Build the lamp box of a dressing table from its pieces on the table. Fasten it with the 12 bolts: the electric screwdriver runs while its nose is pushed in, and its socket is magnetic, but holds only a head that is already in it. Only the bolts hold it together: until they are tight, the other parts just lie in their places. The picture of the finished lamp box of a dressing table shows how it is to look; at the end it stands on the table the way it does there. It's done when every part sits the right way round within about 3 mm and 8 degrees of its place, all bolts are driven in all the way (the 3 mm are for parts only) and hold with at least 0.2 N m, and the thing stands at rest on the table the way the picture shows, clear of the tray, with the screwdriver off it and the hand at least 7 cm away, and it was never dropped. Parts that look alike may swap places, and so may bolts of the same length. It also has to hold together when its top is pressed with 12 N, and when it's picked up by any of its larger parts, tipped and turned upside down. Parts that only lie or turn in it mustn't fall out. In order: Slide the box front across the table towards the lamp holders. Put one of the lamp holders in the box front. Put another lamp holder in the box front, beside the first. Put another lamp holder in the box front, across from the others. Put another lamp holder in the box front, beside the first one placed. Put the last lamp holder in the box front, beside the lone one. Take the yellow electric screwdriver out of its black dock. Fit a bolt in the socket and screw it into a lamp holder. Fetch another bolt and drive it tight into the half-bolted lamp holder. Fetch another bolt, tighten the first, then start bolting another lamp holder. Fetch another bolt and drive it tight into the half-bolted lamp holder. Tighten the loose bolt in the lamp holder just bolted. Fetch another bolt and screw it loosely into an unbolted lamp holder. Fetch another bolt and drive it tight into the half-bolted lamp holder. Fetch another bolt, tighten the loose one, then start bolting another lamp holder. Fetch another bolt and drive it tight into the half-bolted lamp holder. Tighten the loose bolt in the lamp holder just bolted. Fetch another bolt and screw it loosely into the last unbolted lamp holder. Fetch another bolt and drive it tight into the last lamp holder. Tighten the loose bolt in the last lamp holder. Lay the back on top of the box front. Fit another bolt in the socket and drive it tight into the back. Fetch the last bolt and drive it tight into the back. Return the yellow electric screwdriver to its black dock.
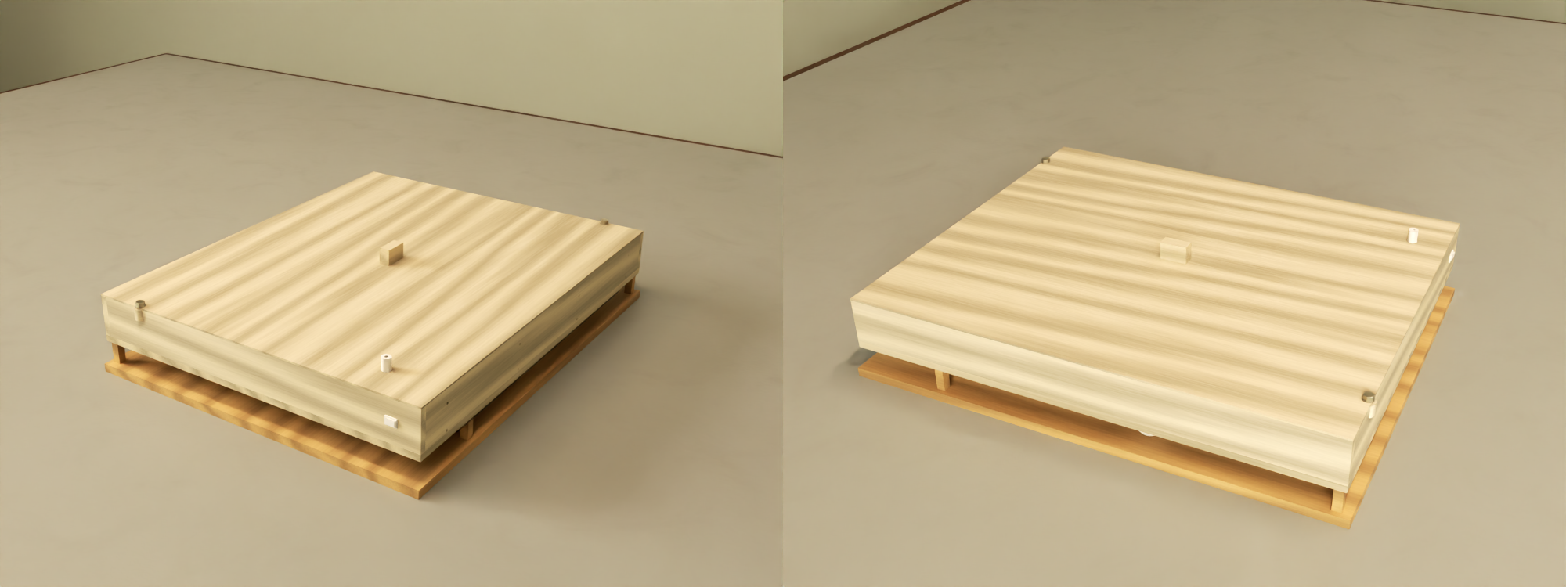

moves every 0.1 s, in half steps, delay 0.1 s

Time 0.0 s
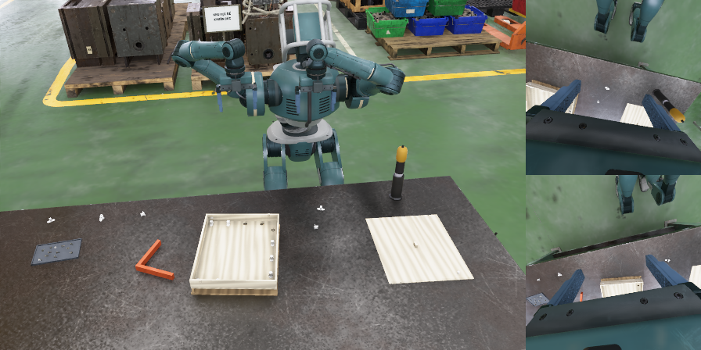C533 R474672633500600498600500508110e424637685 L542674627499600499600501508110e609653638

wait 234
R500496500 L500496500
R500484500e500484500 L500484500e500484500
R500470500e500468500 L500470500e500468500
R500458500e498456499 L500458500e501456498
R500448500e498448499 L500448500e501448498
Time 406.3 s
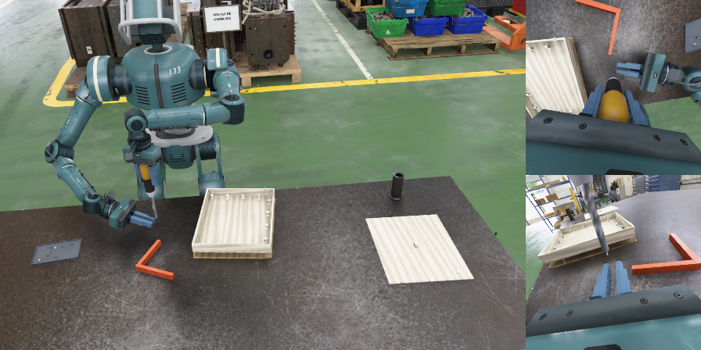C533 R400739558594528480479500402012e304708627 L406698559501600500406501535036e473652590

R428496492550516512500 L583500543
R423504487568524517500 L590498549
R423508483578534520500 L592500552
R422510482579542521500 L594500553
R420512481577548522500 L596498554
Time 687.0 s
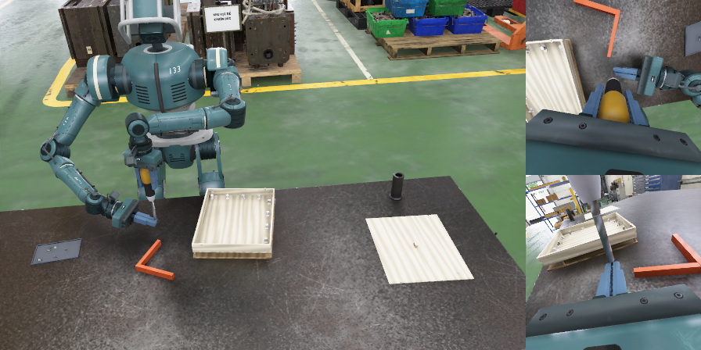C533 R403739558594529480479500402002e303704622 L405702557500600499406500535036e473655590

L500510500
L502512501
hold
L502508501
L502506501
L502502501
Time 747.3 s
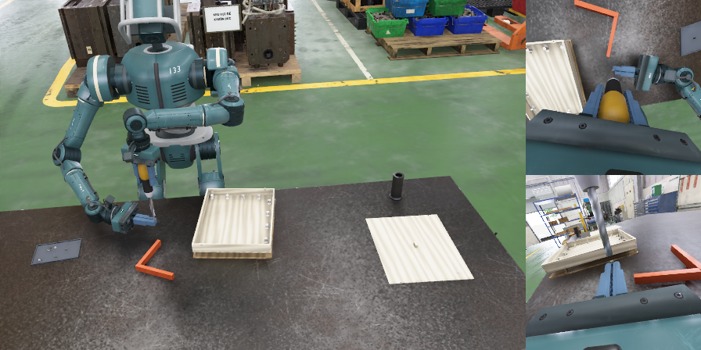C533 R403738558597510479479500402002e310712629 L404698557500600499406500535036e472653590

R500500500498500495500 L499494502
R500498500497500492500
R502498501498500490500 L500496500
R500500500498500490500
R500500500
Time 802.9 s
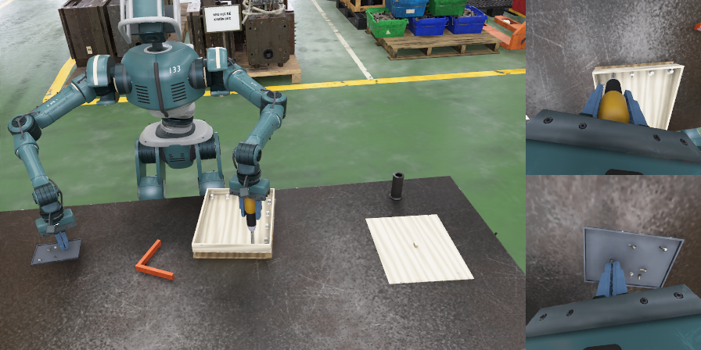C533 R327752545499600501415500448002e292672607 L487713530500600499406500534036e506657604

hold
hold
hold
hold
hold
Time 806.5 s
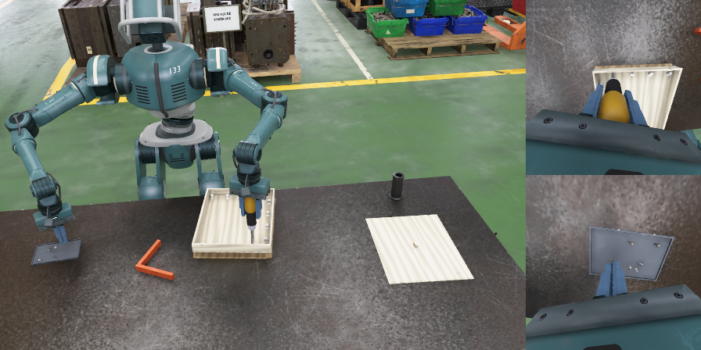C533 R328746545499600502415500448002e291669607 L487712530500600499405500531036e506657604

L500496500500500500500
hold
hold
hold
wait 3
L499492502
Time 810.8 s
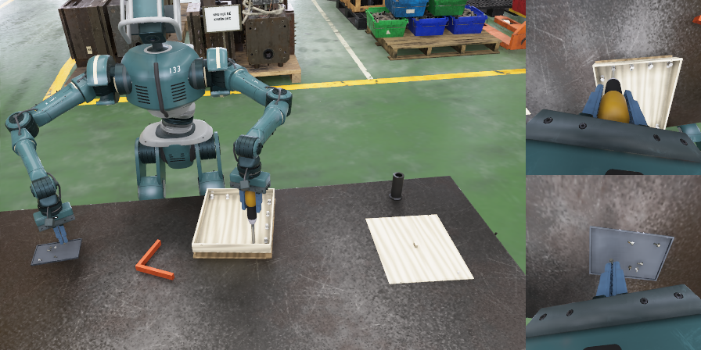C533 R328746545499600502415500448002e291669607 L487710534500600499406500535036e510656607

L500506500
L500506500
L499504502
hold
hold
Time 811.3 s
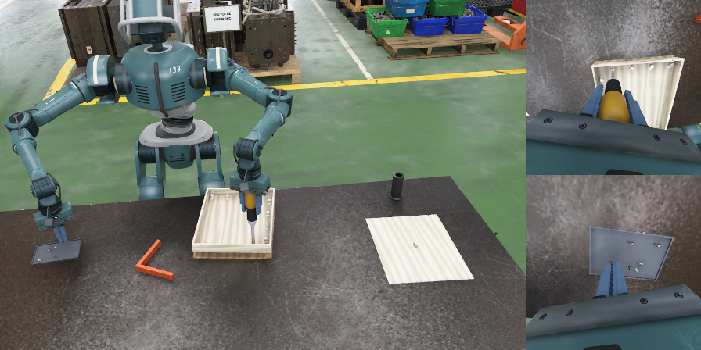C533 R328746545499600502415500448002e291669607 L487712535500600499406500535036e510657607

hold
hold
hold
L500500500
hold
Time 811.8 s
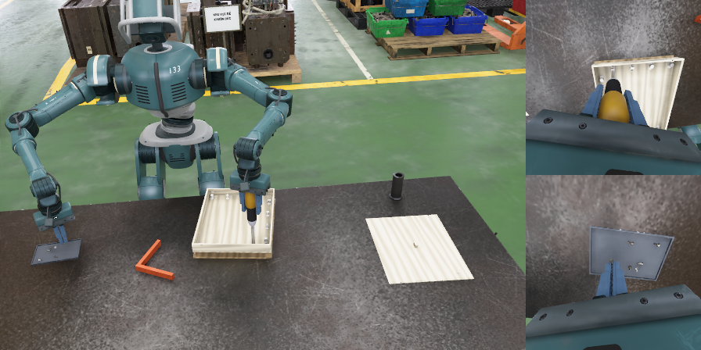C533 R328746545499600502415500448002e291669607 L487712535500600499406500535036e511657608

hold
hold
hold
hold
hold
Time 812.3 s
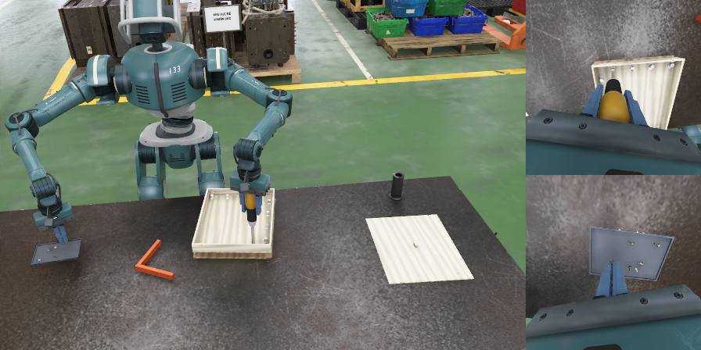C533 R328746545499600502415500448002e291669607 L487713535500600499406500535036e510657607

hold
hold
L500498500
L500500500
L500504500
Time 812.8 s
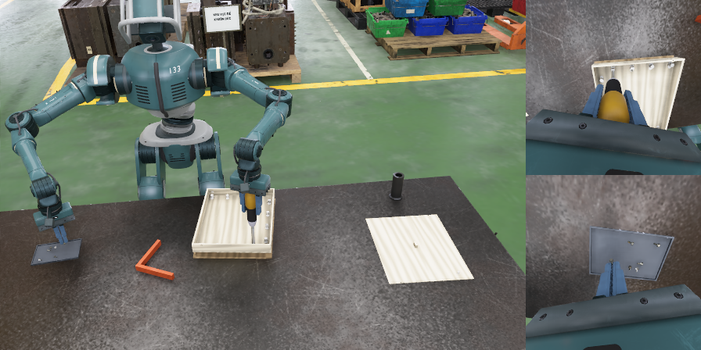C533 R328746545499600502415500448002e291669607 L487713535500600499406500535036e510657607

L500508500
L500512500
R500500500 L500514500
L499514502
L500510500
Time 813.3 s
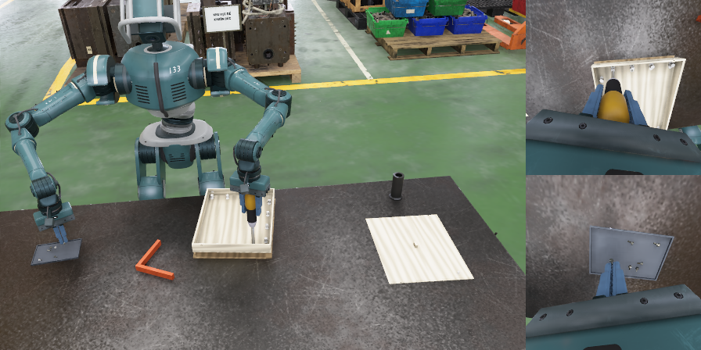C533 R328745546499600502415500448002e291669607 L487713535500600499406500535036e510658607

L500510500
hold
hold
hold
hold
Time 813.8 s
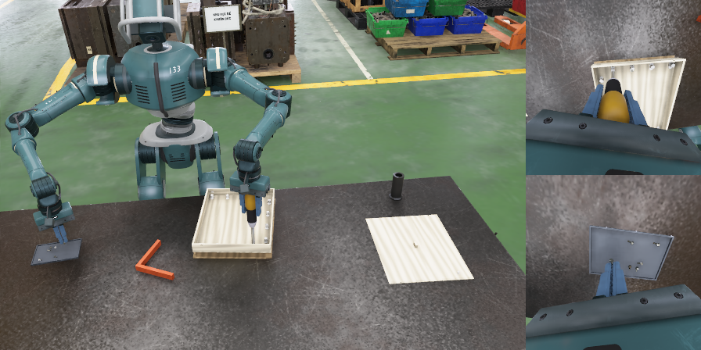C533 R328745546499600502415500448002e291669607 L487714535500600499406500535036e510658607

hold
hold
hold
hold
hold
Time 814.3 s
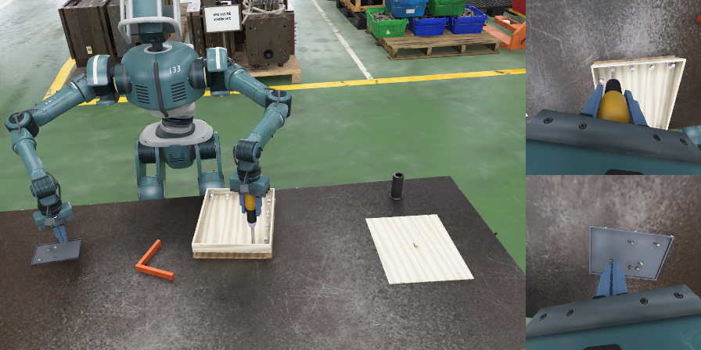C533 R328745546499600502415500448002e291669607 L487714534500600499406500535036e510658607

hold
hold
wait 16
L500508500
L500506500500498500500
L500502500500496500500
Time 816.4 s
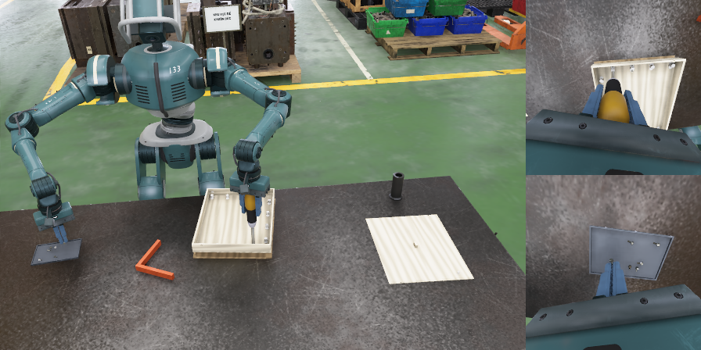C533 R328745546499600502415500448002e291669607 L487714534500600499406500534036e510658607

L501498498500494500500
L501496498500494500500
L502492501500496500500
L502490501
hold
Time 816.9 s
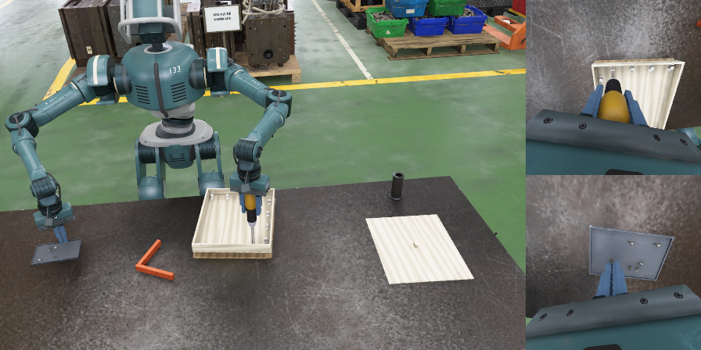C533 R328746545499600502415500448002e291669607 L487713534500600499405500530036e510657607

L500492500
hold
hold
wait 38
R502500501 L500496500
R512500502499496493500 L500488500
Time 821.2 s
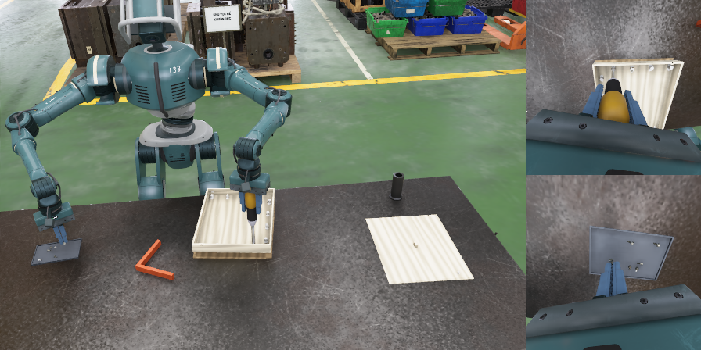C533 R328745545499600502415500448002e291669607 L487712534500600499405500530036e510657607

R529500504497490485500 L500472500
R547496509491484473500 L498450504
R565492513487478464500 L490434506
R575492516484474460500 L467440512
R582492516483474459500e488508519 L442458517
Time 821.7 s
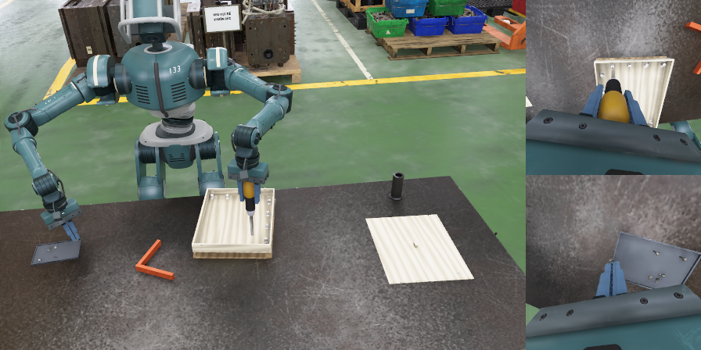C533 R340744548521598496425514436002e288670611 L486701535500600499405500530036e510653607

R582492516481476459500 L421482522500502500500
R581490517478476459500 L409494527
R579490516478476459500 L399498529
R579490514476478460500 L396496527
R579490512473480461500 L393498523500502500500
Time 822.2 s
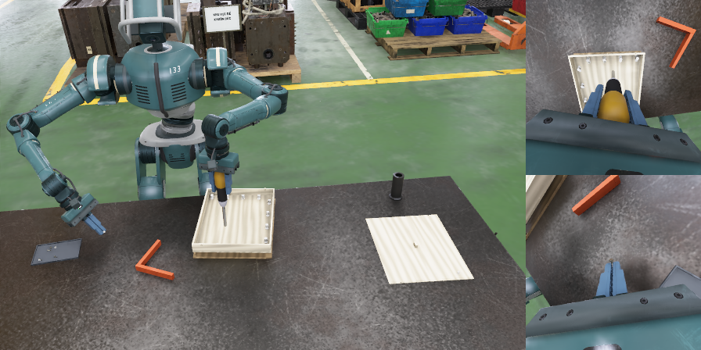C533 R362742552558581489450524417002e286674616 L462697542500600499405501531036e507652604

R581490513471480460500 L393498523
R580490515470482462500 L396498527501502503500
R577490517468484461500 L398498531501502503500
R578486518467486463500 L400500532500502500500
R575484516468488466500 L399500533
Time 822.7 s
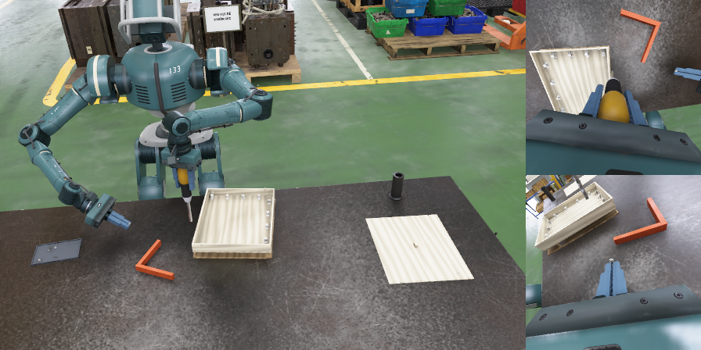C533 R383739557585550482472514405002e290688620 L434697549500600499406500533036e494652597

R568488513473492470500 L399498533500502500500
R561496509478496477500 L405498532
R553504503488498489500 L415500526
R542508497496498495500 L432504519499502502500
R530508495 L459508510
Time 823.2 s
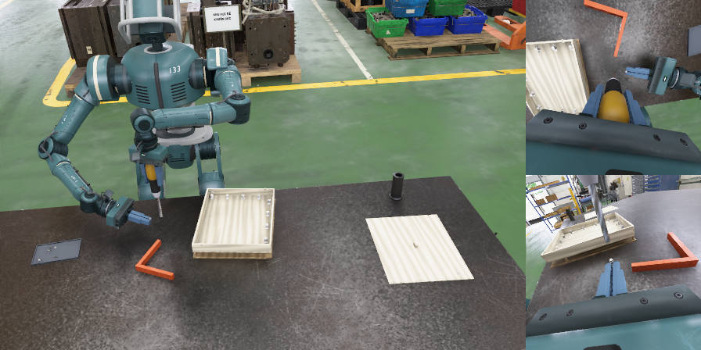C533 R399738559594528480479500402002e300703625 L409698557500600499406500534036e477652591

R518506496 L482508504
R508502497 L495504502
hold
hold
hold
hold
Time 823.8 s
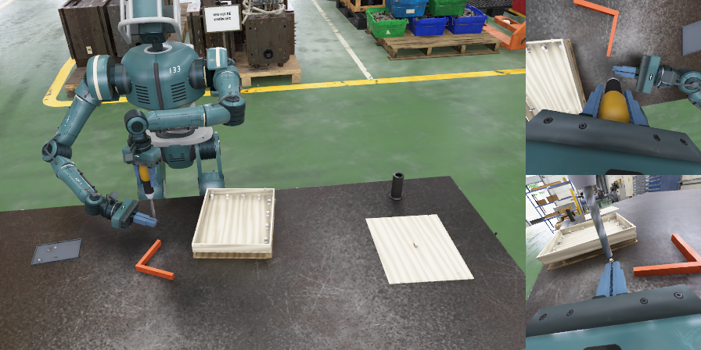C533 R403739558594528480479500402002e304705624 L405699558500600499406500535036e473653590

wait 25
L500500500
L500504500
L500508500
L500508500
L500508500
L500508500
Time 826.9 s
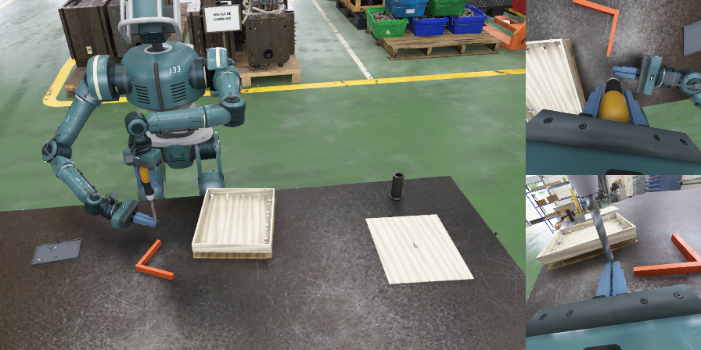C533 R403739558594528480479500402002e304705624 L405701558500600499406500535036e473654590

L500508500
L500508500
L500508500
hold
hold
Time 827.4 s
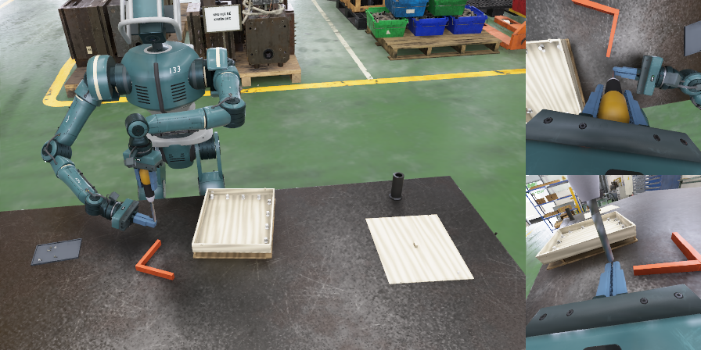C533 R403740558594529480479500402002e304705623 L405703558499600499406500535036e473655590

L500506500
hold
hold
L499506502
hold
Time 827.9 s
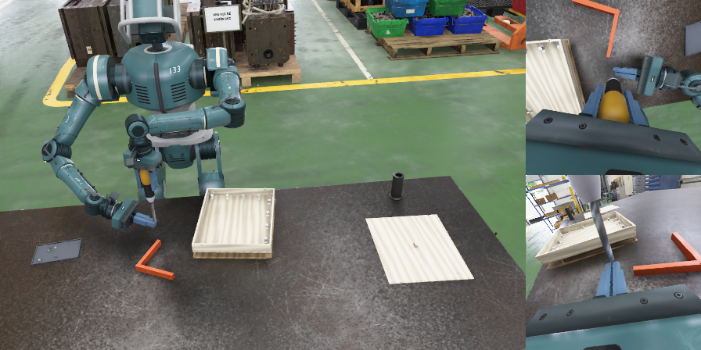C533 R403740558594529480479500402002e304705623 L405703557500600499406500535036e473655590

hold
L500506500
hold
hold
hold
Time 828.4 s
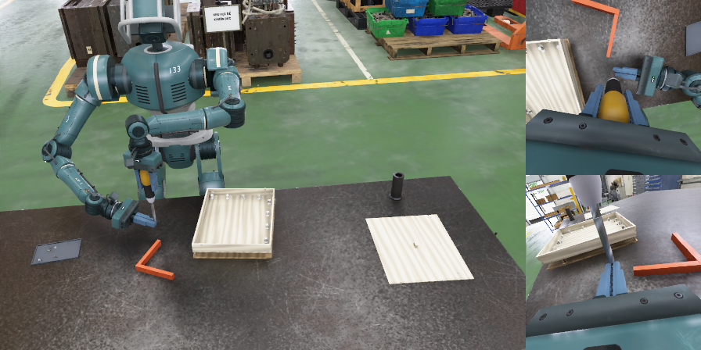C533 R403740558594529480479500402002e304705623 L405703557500600499406500535036e472655590

Le500492500
Re498496499
hold
hold
L500500500
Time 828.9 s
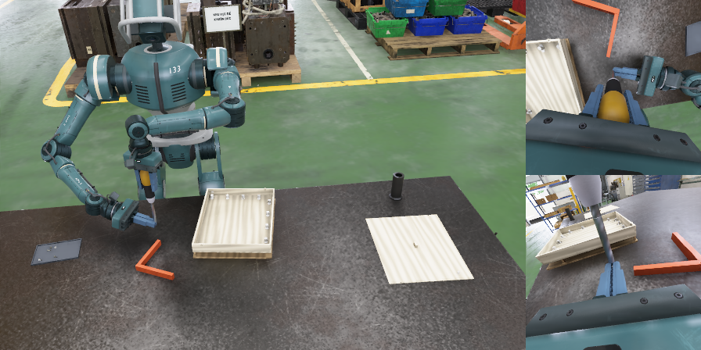C533 R403740558594529480479500402002e304704623 L405703557500600499406500535036e473655590

L499498502
L499496502
L499496502
hold
L500498500
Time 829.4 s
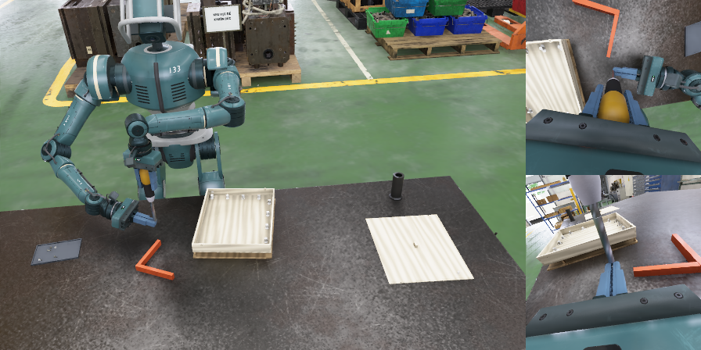C533 R403739558594528480479500402002e304704623 L405702558500600499406500535036e473654590

hold
hold
hold
hold
hold
hold
hold
hold
hold
hold
hold
hold
hold
hold
hold
hold
hold
hold
hold
L500496500
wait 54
R500500500500500500514
R500500500499500502508
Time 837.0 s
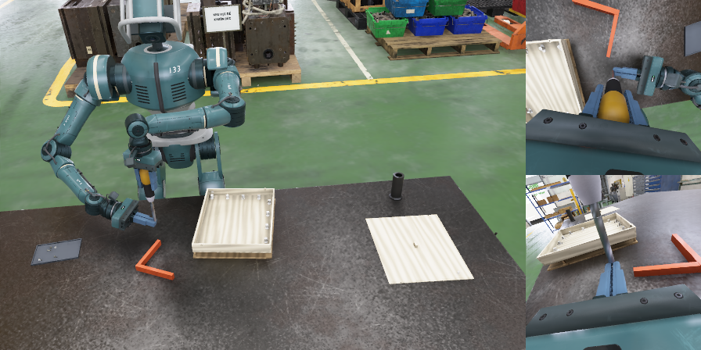C533 R403739558594528480479500402002e304704623 L405702557500600499406500535036e473654590

hold
hold
hold
L502500501
hold
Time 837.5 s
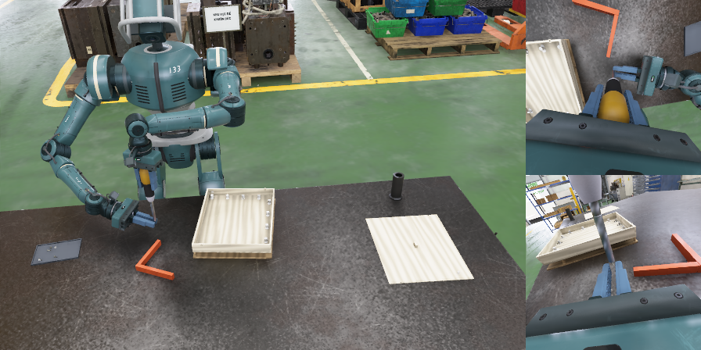C533 R403739558594528480479500402010e304704623 L405702557500600499406500535036e473654590

L500500500
hold
hold
L499496502
R492498503 L501490503
R478496504503500499500 L502478505
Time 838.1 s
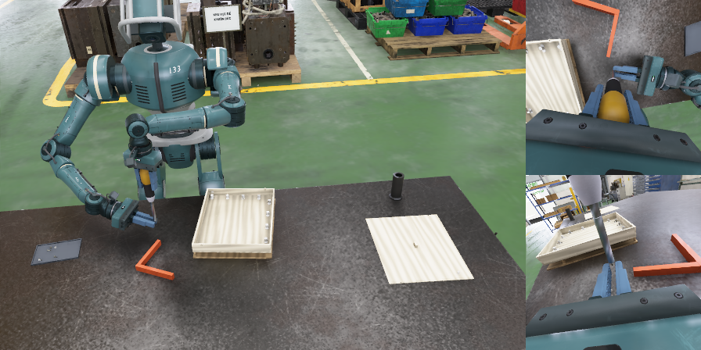C533 R403739558594528480479500402010e304704623 L405702558500600499406500535036e473654590

R458494503514504503500 L516474508
R440494498529510508500 L537476515
R433496490549516514500 L561486525
R433502481568524517500 L576494535
R431508477578534520500 L584498542
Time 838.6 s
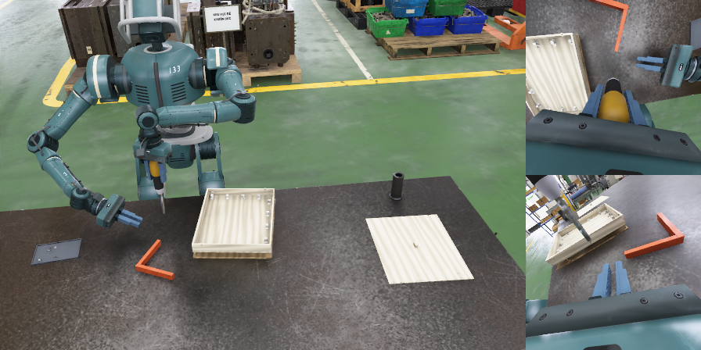C533 R389738557589541481469525408010e295695622 L415698562499600499406500535036e481652592

R426510477578540523500 L588496543
R426510477576546523500 L588494543
R427514476573552524500 L589496546
R425514475569556524500 L590498544
R423510474565560527500 L589498542
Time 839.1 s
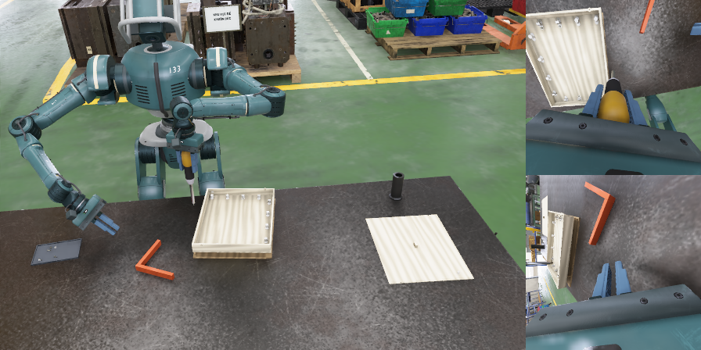C533 R369741550570570487431562463010e288676614 L438697574499600499406500535036e505653603

R423506474560564529500 L587498541e573492567
R426506473555568529500 L589498542
R426506473550572530500 L589496542
R424506472544576532500 L589498542
R424506472538578531500 L589502542
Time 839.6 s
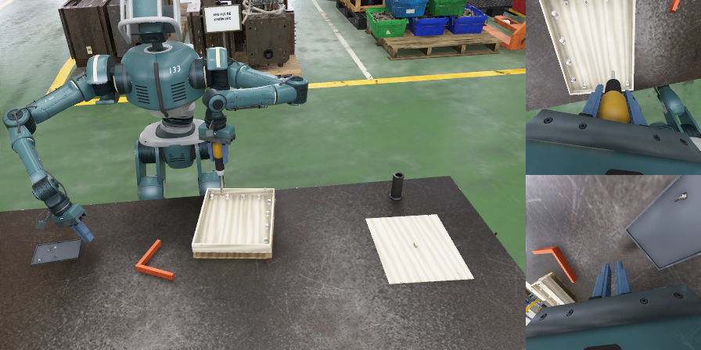C533 R349743542542591494419540542010e290665607 L462697585499600499406500535036e525652623

R431506473533578533500 L590506544
R432506474527578534500 L588506543
R430504475521576533500 L585504540
R440504480512562529500e524486476 L569510531
R459502488506542519500 L545520521e510496555
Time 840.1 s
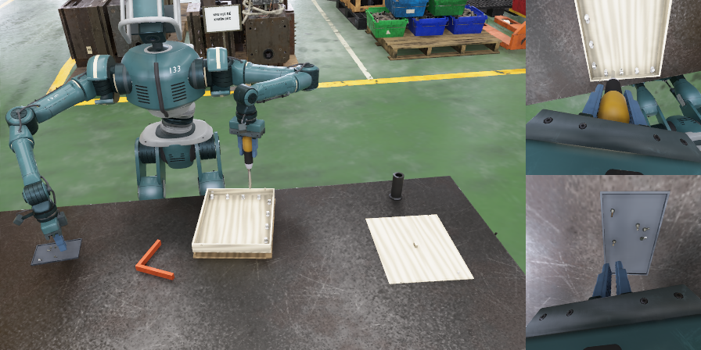C533 R329744535510600500464504593010e297661599 L486698597499600499406500535036e537651650

R479500493503522511500 L523522512501500498500
L508518502
L503514499
hold
hold
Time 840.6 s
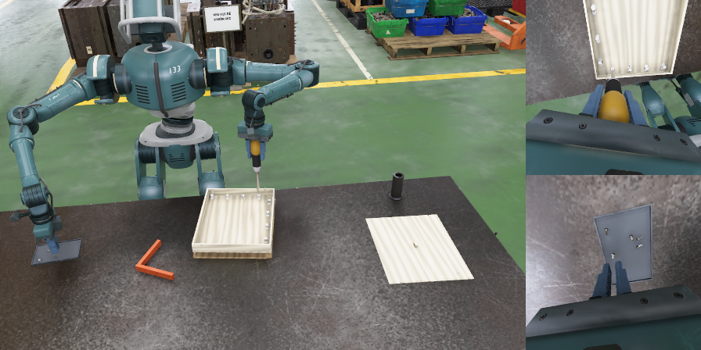C533 R325745534503600501477499597010e299659597 L491704599500600499406500535036e538651658

hold
hold
hold
hold
hold
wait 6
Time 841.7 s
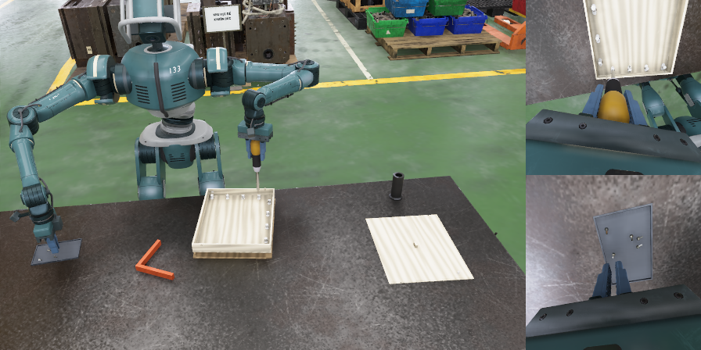C533 R326745534503600501477500597010e299659597 L491704599500600499406500535036e538651658

hold
hold
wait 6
L501502498
L502506496
L499508497
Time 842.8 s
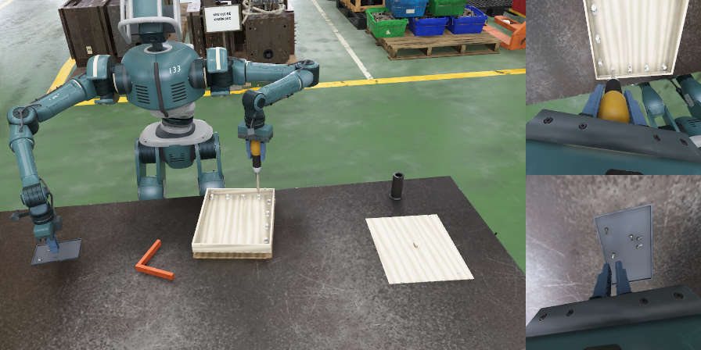C533 R326745534503600501477500597010e299659597 L491704598500600499406500535036e538651658

L499510497
L499510497
L499508497
L499506497
L498508499
